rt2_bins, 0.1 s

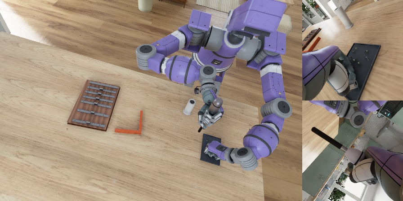R 621 -91 295, 90 -42 -11, 41 91 -8, 0, tips 35 62 104, 19 36 70, 6 36 70, -9 32 65. L 574 62 -1, 2 3 -100, 60 80 3, 0, tips 18 -39 106, 19 -53 108, 7 -44 74, -10 -40 66. Base. Camera 1021 -255 902, -59 -5 -81, -26 96 13

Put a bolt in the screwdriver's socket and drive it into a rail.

0 128 128 128 128 128 128 255 128 128 128 129 128 128 128 128 128 128 128 128 128 128 130 128 128 128 255 128 128 128 128 128 128 128 128 128 128 128 128 128 128 128
